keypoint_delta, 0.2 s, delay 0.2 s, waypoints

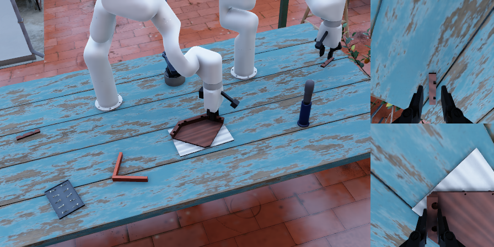R 40 1067 1239, 0 100 -1, -44 0 -90, 16. L 590 1037 1603, 0 100 0, -72 0 69, 32. Camera 1113, -5 67 74, 100 7 0

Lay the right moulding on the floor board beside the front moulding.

R501500500503499509494499490 L500499501
